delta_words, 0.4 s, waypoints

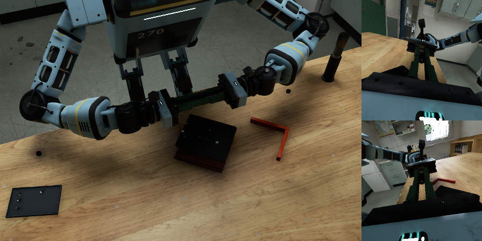R 38 842 788, 94 1 35, 35 -1 -94, 16. L 60 843 797, -94 0 -35, -35 0 94, 16. Camera 1022, -1 77 64, 100 1 0

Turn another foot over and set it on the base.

R right 0 open 15 L right 0 close 7
